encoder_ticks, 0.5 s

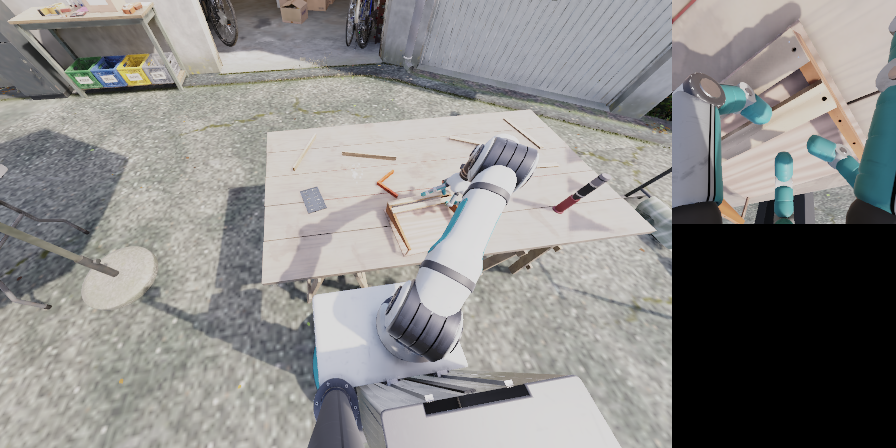R joints 41 63 66 6 55 129, 572 -416 845, 1 11 -99, -99 -10 -2, 43, tips 0 -30 132, 111 -36 130, 18 24 132, -17 24 132, -111 -36 131. Torso joints 723. Base. Head -8 58. Camera 11 174 1655, 52 -7 -85, -14 -99 0
2516,2760,2800,2121,2669,3520,43,0,-30,132,111,-36,130,18,24,132,-17,24,132,-111,-36,131,723,0,0,2048,1956,2707

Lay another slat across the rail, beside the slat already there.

2478,2578,3037,2081,2593,3424,46,0,-31,132,113,-36,129,18,25,132,-18,25,132,-113,-36,129,723,0,0,2048,1955,2707
